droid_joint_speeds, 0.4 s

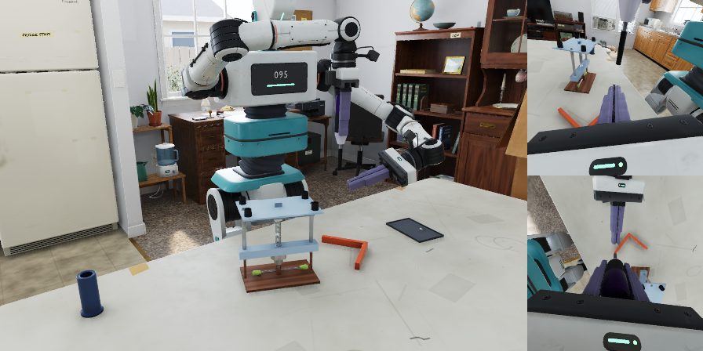R joints 111 5 -91 85 -69 93 12, 410 41 334, 0 0 -100, 93 -37 0, 37. L joints 45 45 -58 80 -46 76 -76, 419 82 172, -27 -91 -31, -94 19 29, 2. Torso joints 394. Base. Camera 1287 -646 542, -85 43 -29, 46 89 -2

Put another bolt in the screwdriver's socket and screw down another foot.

[0.00, 0.00, 0.00, 0.00, 0.00, 0.00, 0.00, 0.79, -0.19, -0.16, 0.19, -0.06, 0.14, 0.09, -0.70, 1.00, 0.000, 0.000, 0.000, 0.000]
